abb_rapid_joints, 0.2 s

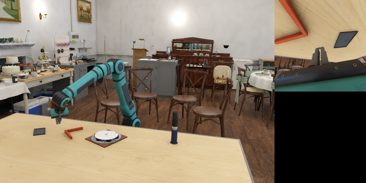R joints 46 17 95 -29 82 120, 468 -581 78, -48 -18 -86, 36 -93 0, 6. Base. Camera 2100 -322 671, -96 17 -23, 18 98 2
MoveAbsJ [46.3,16.8,95.0,-28.9,82.2,120.4], vmax, fine, tool0;
g_MoveTo 6.1;
Set_base [0.0,0.0,0.0];

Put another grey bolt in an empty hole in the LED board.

MoveAbsJ [44.6,11.3,100.3,-18.6,75.9,115.1], vmax, fine, tool0;
g_MoveTo 0.1;
